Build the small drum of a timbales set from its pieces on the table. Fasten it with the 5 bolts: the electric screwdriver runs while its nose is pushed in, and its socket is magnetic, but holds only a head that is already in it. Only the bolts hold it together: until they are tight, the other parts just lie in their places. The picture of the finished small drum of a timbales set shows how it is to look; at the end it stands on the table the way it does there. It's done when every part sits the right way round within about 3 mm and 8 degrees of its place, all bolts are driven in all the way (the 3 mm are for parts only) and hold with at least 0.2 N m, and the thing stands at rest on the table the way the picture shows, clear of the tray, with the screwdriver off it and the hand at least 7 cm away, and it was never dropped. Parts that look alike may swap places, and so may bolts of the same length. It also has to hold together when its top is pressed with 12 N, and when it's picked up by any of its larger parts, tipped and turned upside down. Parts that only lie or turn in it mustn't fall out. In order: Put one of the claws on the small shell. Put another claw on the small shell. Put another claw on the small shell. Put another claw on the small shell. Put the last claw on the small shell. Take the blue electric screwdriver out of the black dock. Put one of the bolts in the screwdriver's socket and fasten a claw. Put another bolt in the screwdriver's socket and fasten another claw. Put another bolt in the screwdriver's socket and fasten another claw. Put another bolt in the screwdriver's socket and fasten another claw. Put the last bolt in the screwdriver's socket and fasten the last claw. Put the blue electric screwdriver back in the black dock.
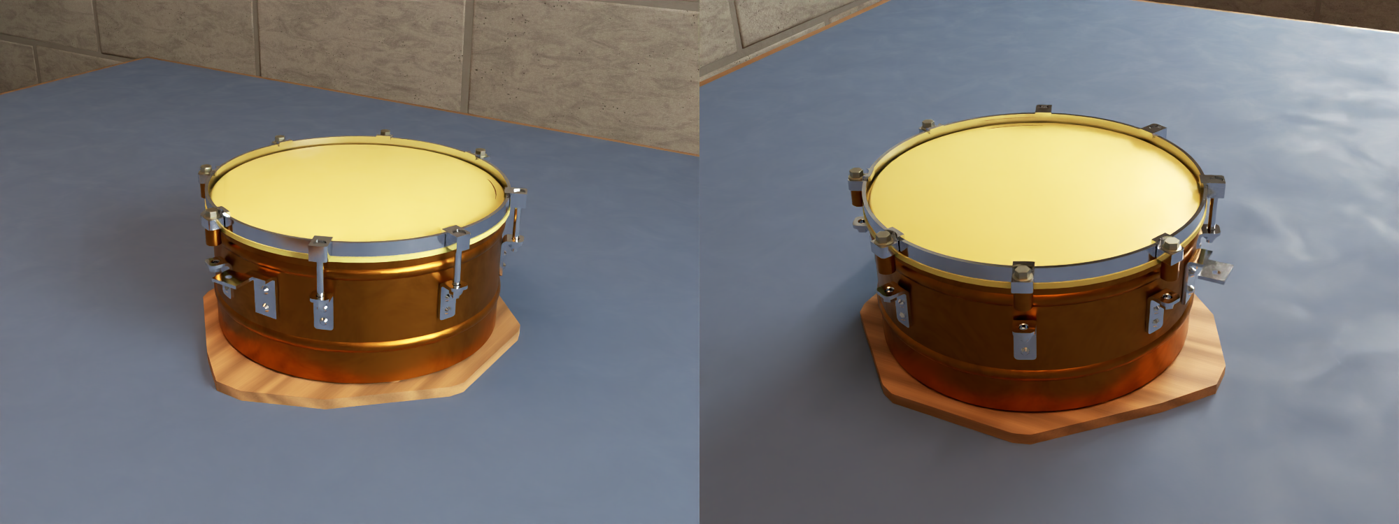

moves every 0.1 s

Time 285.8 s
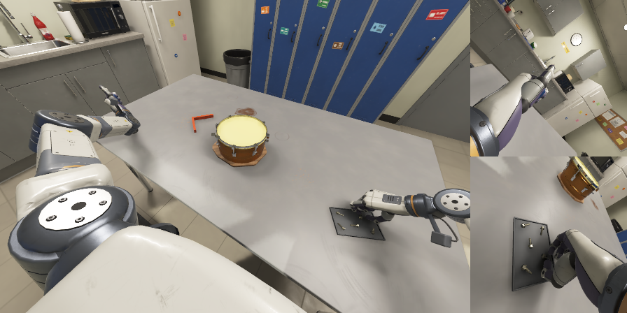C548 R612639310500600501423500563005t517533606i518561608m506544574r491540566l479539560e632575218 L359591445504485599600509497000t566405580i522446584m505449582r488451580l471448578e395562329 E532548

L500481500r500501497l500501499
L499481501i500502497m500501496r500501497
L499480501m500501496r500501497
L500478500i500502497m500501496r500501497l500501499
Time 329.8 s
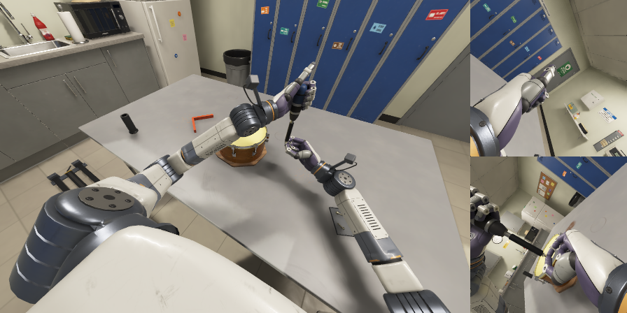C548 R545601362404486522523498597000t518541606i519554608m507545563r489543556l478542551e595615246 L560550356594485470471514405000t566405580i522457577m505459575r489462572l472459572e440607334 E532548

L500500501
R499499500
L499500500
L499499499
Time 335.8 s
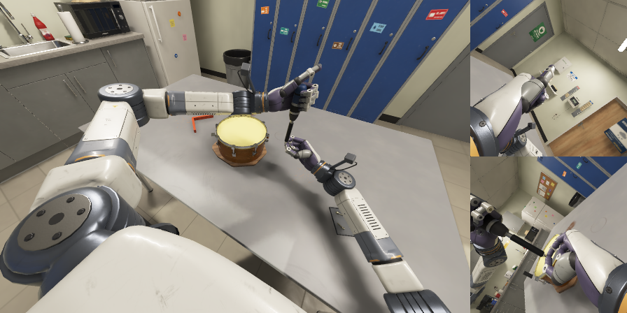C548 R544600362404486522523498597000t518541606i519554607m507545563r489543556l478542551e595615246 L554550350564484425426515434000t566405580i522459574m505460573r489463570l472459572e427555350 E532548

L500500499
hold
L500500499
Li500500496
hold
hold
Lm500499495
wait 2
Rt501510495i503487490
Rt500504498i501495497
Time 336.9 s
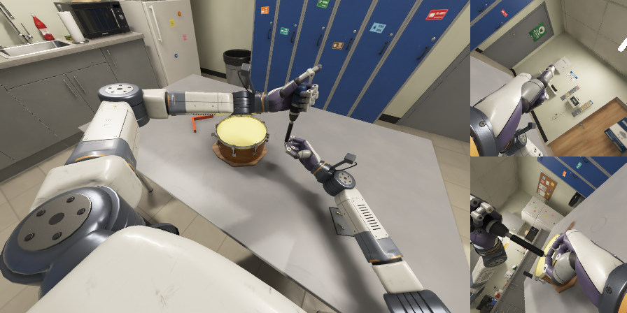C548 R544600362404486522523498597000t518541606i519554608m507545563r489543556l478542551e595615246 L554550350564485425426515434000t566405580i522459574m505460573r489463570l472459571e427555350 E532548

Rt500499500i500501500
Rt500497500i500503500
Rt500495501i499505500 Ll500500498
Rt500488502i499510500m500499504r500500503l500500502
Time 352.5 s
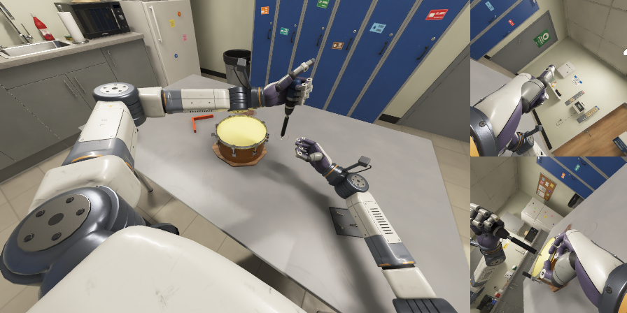C548 R555601359403486522522498598004t518534605i518561606m506544573r490540565l478539559e598615244 L552549359571486431433516428000t566405580i522459574m505460573r489463570l472459571e425555350 E532548

R526505486499491488500t502518491i503484491m500500497r500500497l501500497 L489509543501488501500
R529508480498487480500t502512495i502489495m500500497r500500497 L491512542501488501500
R528512477495485473500t499492505i498508506m500500502r500500502l500500502e537462498 L493512536502489501500
R524514474492486470500m500500502r500500502l500500503 L494512526501492501500
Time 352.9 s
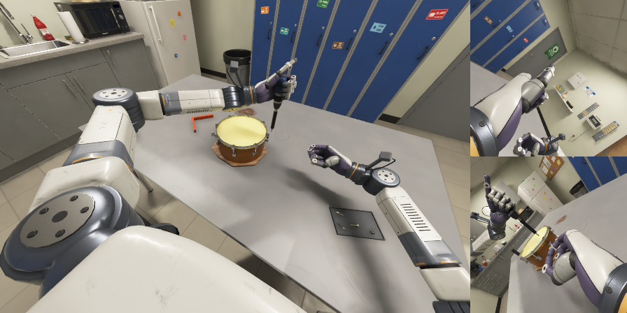C548 R566607350402518503503499600000t518539604i519557606m506544572r490540564l479539558e609604242 L549554376582488443445516418000t566405580i522459574m505460573r489463570l472459571e423557349 E532548

R524514472490489467500m500500502r500500502l500500502 L495511516501495501500
R523514471489493467500m500500502r500500502l500500501 L498509507
R523514471489497467500 L500506502
R521516470489501466500e525459483 L501504500
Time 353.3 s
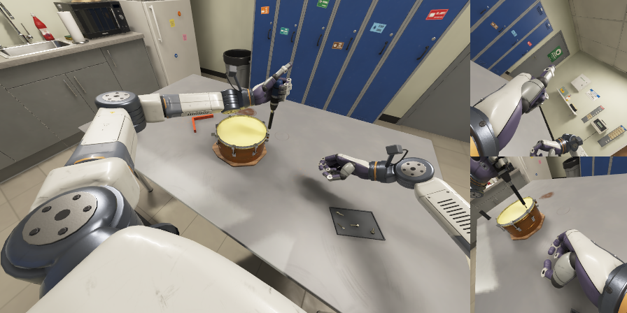C548 R577615337422561489499516599004t517533606i518562608m506544574r490540566l479539559e623587237 L548558380583489446448516416000t566405580i522459574m505460573r489463570l472459571e424559349 E532548

R519517470489505466500 L500502500
R517517471491509467500 L500501500
R516518471493512467500
R516518471496515469500
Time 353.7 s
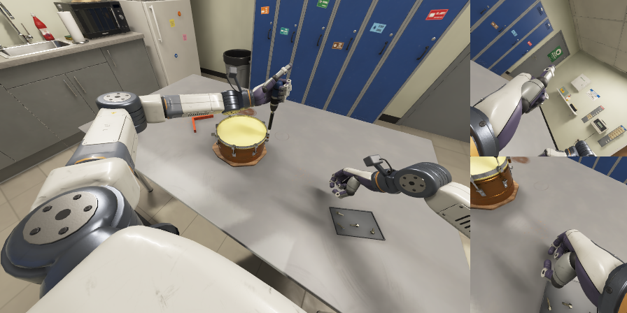C548 R586624324457590488523524594004t517533606i518562608m506544574r490540566l479539559e630573229 L548559380583489446448516416000t566405580i522459574m505460573r489463570l472459571e424560349 E532548

R515519471498517469500
R514520473501519471500 L500499499
R513521476504519474500
R511522480505516480500
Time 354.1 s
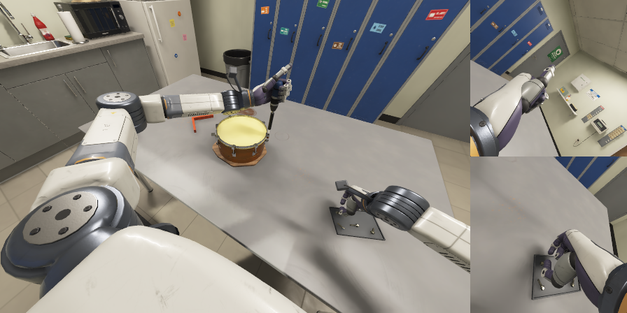C548 R593633313493600498554505584004t517533606i518562608m506544574r490540566l479539559e631573225 L548558380583489446448516416000t566405580i522459574m505460573r489463570l472459571e424560349 E532548

R507522488503509489500
R503518494501503496500
R501510498
R500503499
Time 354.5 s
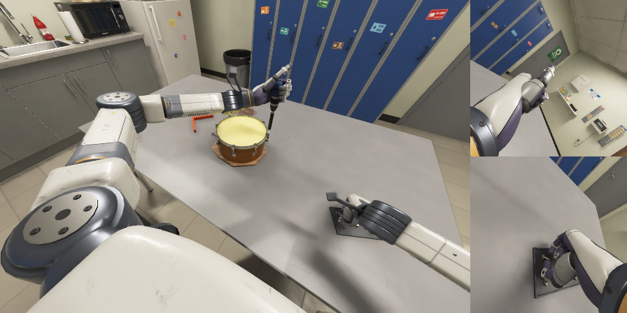C548 R595639311500600500559500581004t517533606i518562608m506544574r490540566l479539559e630577224 L548558380583489446448516416000t566405580i522459574m505460573r489463570l472459571e424560349 E532548

hold
hold
hold
hold
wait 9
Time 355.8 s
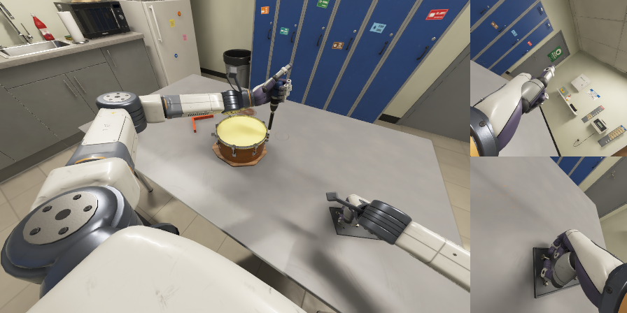C548 R595639311500600500559500581004t517533606i518562608m506544574r490540566l479539559e630577224 L548558380583489446448516416000t566405580i522459574m505460573r489463570l472459571e424560349 E532548

hold
hold
hold
hold
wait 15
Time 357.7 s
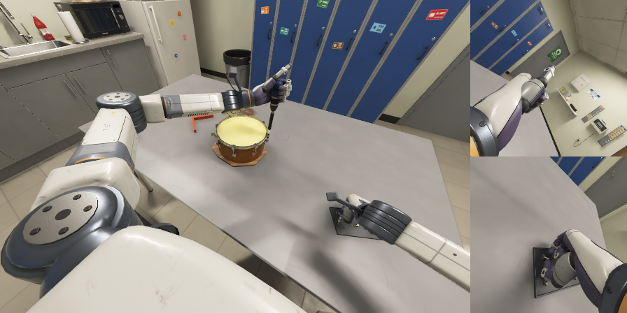C548 R595639311500600500559500581004t517533606i518562608m506544574r490540566l479539559e630577224 L548558380583489446448516416000t566405580i522459574m505460573r489463570l472459571e424560349 E532548

hold
hold
hold
hold
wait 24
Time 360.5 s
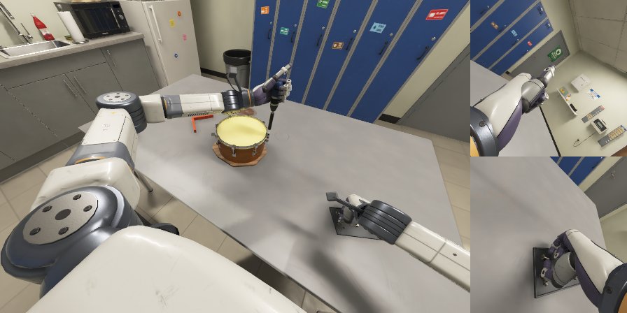C548 R595639311500600500559500581004t517533606i518562608m506544574r490540566l479539559e630577224 L548558380583489446448516416000t566405580i522459574m505460573r489463570l472459571e424560349 E532548

hold
hold
hold
hold
hold
hold
hold
hold
hold
Lm500499495
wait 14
L500501499
L500502499
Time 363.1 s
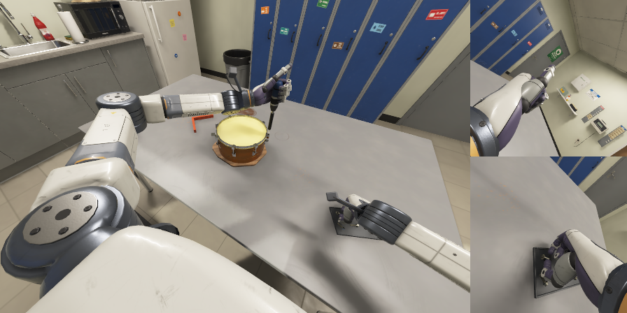C548 R595639311500600500559500581004t517533606i518562608m506544574r490540566l479539559e630577224 L548559380583489446448516416000t566405580i522459574m505460573r489463570l472459571e424560349 E532548

L500503499
L501502500
L501502500
L500503500
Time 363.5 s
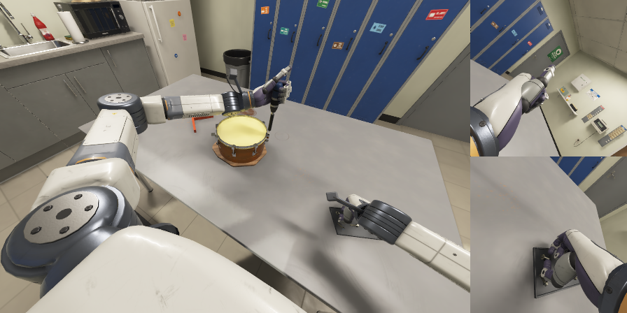C548 R595639311500600500559500581004t517533606i518562608m506544574r490540566l479539559e630577224 L549560380583489446448516416000t566405580i522459574m505460573r489463570l472459571e424561349 E532548

L500503499
hold
L500501499
hold
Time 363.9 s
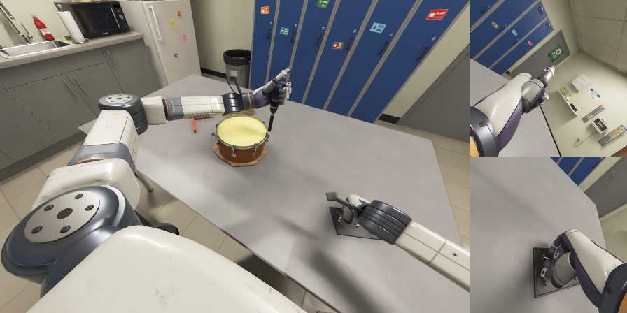C548 R595639311500600500559500581004t517533606i518562608m506544574r490540566l479539559e630577224 L548561380583489446448516416000t566405580i522459574m505460573r489463570l472459571e424561349 E532548

L499500499
hold
L501500499
hold
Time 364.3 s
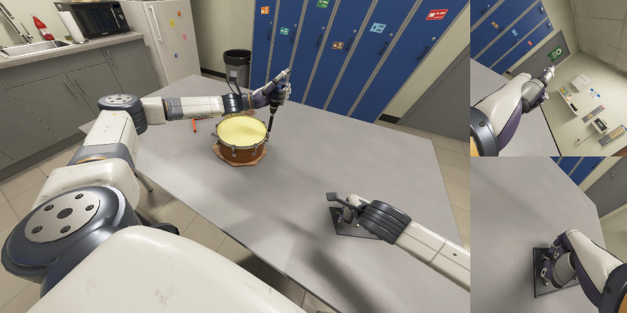C548 R595639311500600500559500581004t517533606i518562608m506544574r490540566l479539559e630577224 L548561379583489446448516416000t566405580i522459574m505460573r489463570l472459571e424561349 E532548

L502499501
L501499502r500499495
L499499502
L498499500
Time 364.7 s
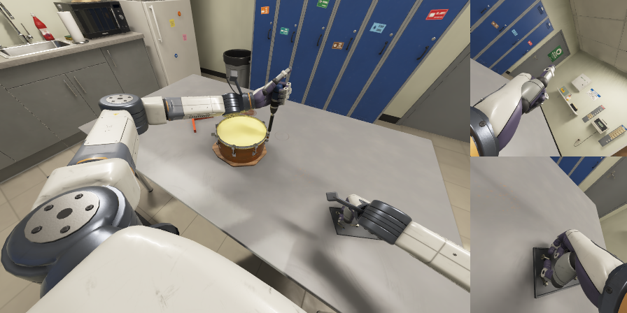C548 R595639311500600500559500581004t517533606i518562608m506544574r490540566l479539559e630577224 L549561380583489446447516416000t566405580i522459574m505460573r489463570l472459571e425561349 E532548

L498499499
L499500498
L500501499
L501501500
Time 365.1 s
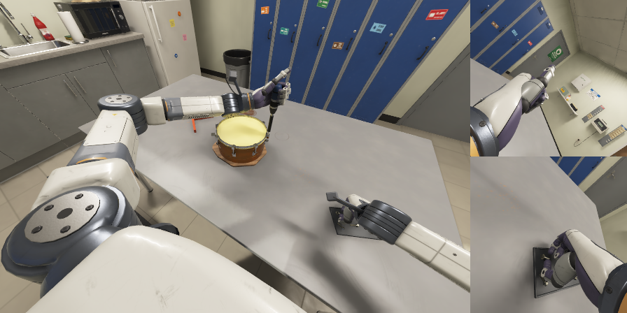C548 R595639311500600500559500581004t517533606i518562608m506544574r490540566l479539559e630577224 L548561380583489446448516416000t566405580i522459574m505460573r489463570l472459571e424561349 E532548

L501501500
hold
L501501500
L501501500
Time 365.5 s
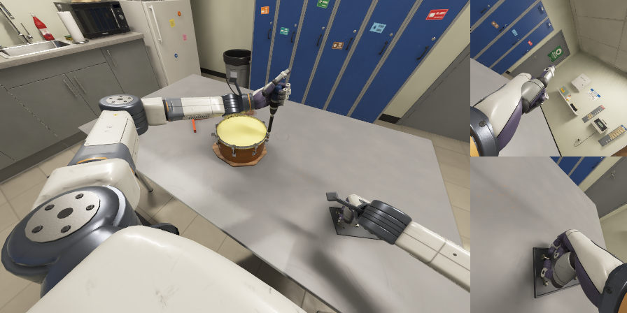C548 R595639311500600500559500581004t517533606i518562608m506544574r490540566l479539559e630577224 L549562380583489446448516416000t566405580i522459574m505460573r489463570l472459571e425562349 E532548

L500501500
L499502499
L500503499
L500502499
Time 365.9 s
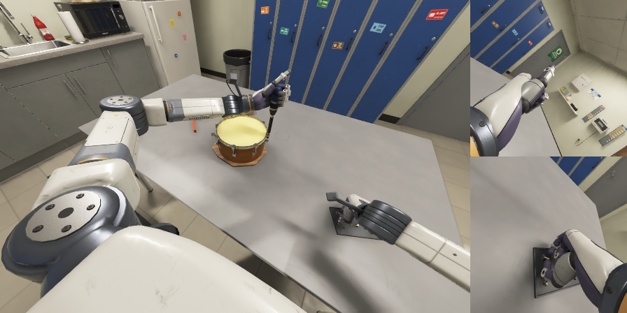C548 R595639311500600500559500581004t517533606i518562608m506544574r490540566l479539559e630577224 L549563380583489446448516416000t566405580i522459574m505460573r489463570l472459571e425562349 E532548

L500502500
hold
L500501500
hold
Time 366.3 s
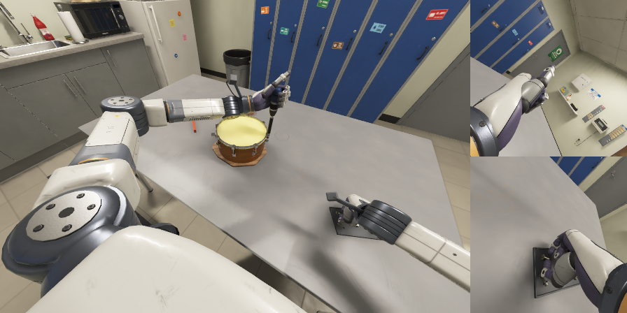C548 R595639311500600500559500581004t517533606i518562608m506544574r490540566l479539559e630577224 L548564380583489446448516416000t566405580i522459574m505460573r489463570l472459571e425563349 E532548

L501501500
hold
Lm500499495
Ll500500498
L500500500500500500500
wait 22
L500502499
L500505499
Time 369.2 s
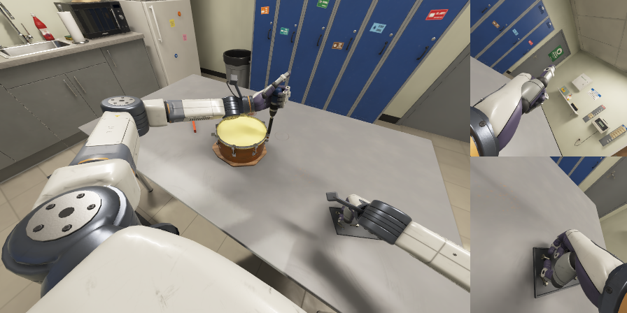C548 R595639311500600500559500581004t517533606i518562608m506544574r490540566l479539559e630577224 L549564380583489446448516416000t566405580i522459574m505460573r489463570l472460571e425563349 E532548

L500507500
L500508501
L500508501
hold
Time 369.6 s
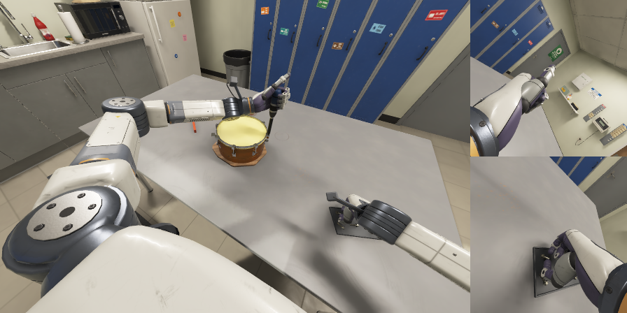C547 R595639311500600500559500581004t517533606i518562608m506544574r490540566l479539559e630577225 L549565380583490446447517417000t566405580i522459574m505460573r489463570l472460571e425563349 E532548

hold
L500506502
hold
L500506502
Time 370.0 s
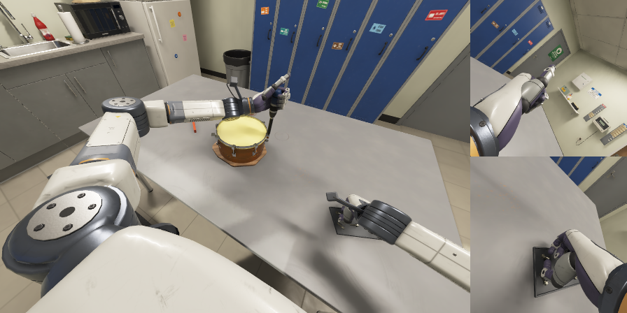C547 R595639311500600500559500581004t517533606i518562608m506544574r490540566l479539559e630577225 L549565380583490445447517417000t566405580i522459574m505460573r489463570l472460571e425563349 E532548

hold
L500506501
hold
L500506502
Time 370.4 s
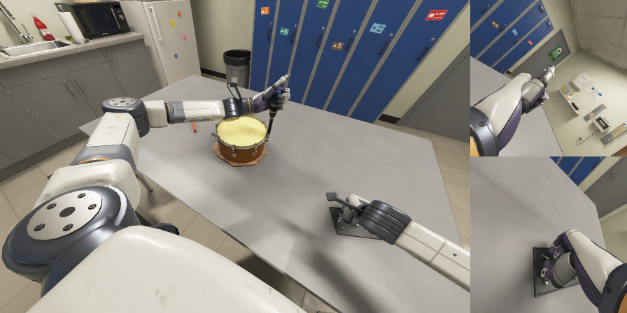C547 R595639311500600500559500581004t517533606i518562608m506544574r490540566l479539559e630577225 L549566379583490446447517417000t566405580i522459574m505460573r489463570l472460571e425563349 E532548

L500506502
hold
L500506501
hold
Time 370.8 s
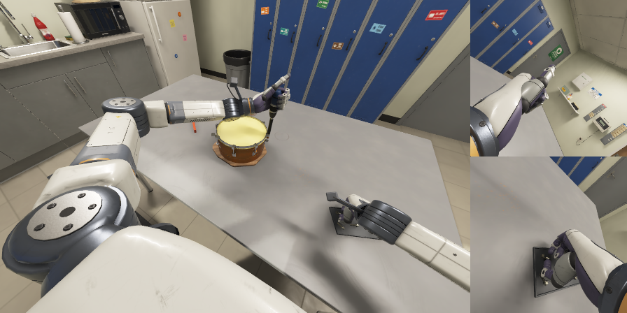C547 R595639311500600500559500581004t517533606i518562608m506544574r490540566l479539559e630577225 L549566380583490446447517417000t566405580i522459574m505460573r489463570l472460571e425564349 E532548

L499506502
hold
L500506502
L500507502
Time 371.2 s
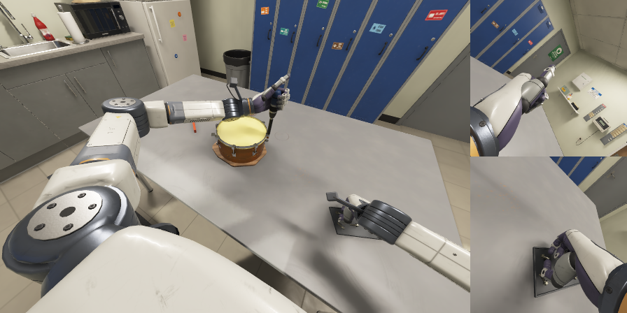C547 R595639311500600500559500581004t517533606i518562608m506544574r490540566l479539559e630577225 L549566380583490445447517417000t566405580i522459574m505460573r489463570l472460571e425564349 E532548

hold
hold
hold
L500507502
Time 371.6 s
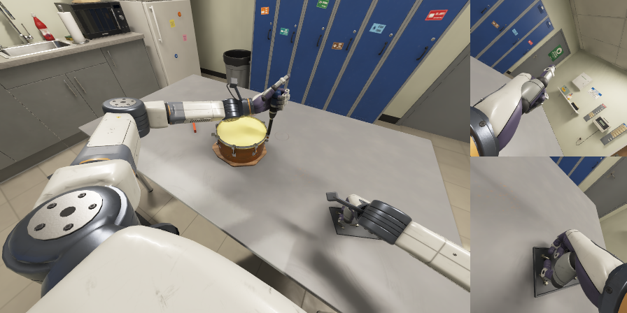C547 R595639311500600500559500581004t517533606i518562608m506544574r490540566l479539559e630577225 L549566380583490445447517417000t566405580i522459574m505460573r489463570l472460571e425564349 E532548

hold
hold
hold
hold
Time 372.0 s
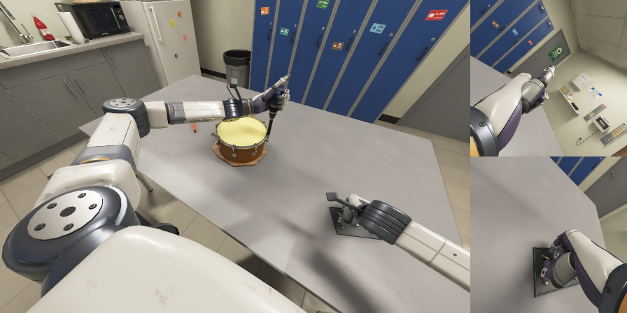C547 R595639311500600500559500581004t517533606i518562608m506544574r490540566l479539559e630577225 L549567380583490446447517417000t566405580i522459574m505460572r489463570l472460571e425564349 E532548

hold
hold
hold
hold
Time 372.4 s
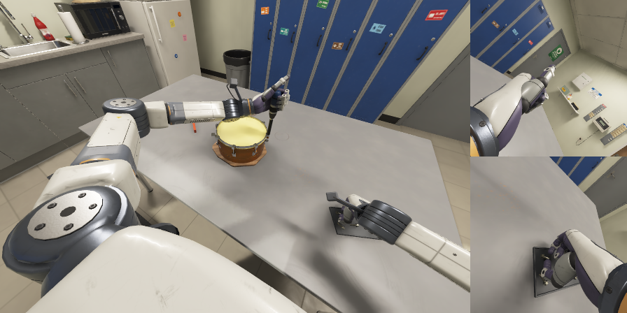C547 R595639311500600500559500581004t517533606i518562608m506544574r490540566l479539559e630577225 L549567380583490446447517417000t566405580i522459574m505460572r489463570l472460571e425564349 E532548

hold
L500505501i500501496l500501498
L500503501
L500501501
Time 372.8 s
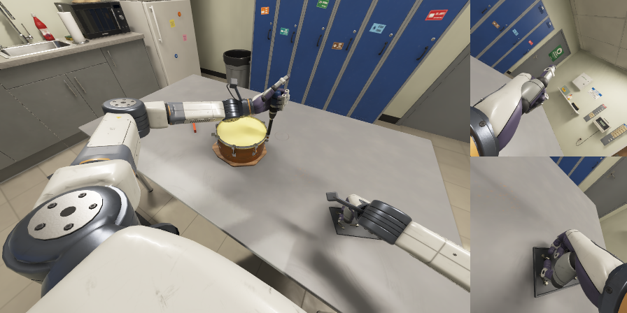C547 R595639311500600500559500581004t517533606i518562608m506544574r490540566l479539559e630577225 L549567380583490446448517416000t567406580i522460573m505460572r489463570l472460571e425564349 E532548

L500500501e500497500
L500499501
hold
Lm500499495
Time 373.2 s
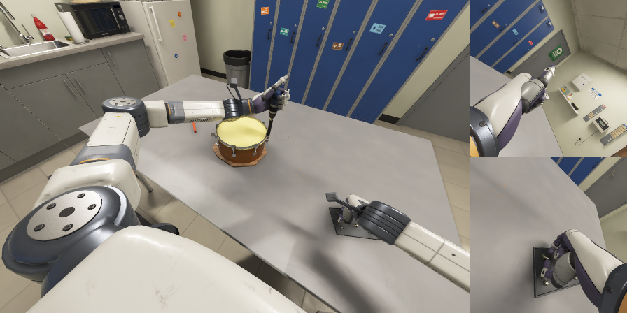C548 R595639311500600500559500581004t517533606i518562608m506544574r490540566l479539559e630578224 L549566380583489446447516416000t567406580i522460573m505461572r489463570l472460571e425563349 E532548

hold
hold
hold
hold
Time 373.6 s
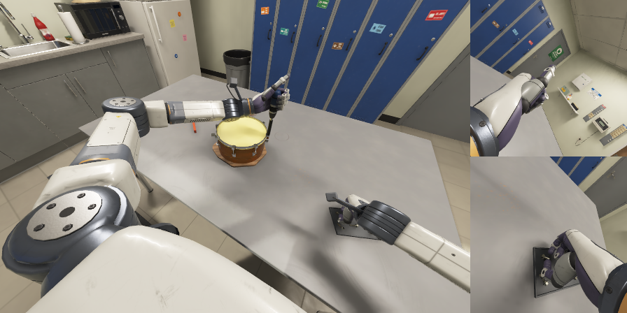C548 R595639311500600500559500581004t517533606i518562608m506544574r490540566l479539559e630578224 L549566380583489446447516416000t567406580i522460573m505461572r489463570l472460571e425563349 E532548

hold
hold
hold
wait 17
L501501501
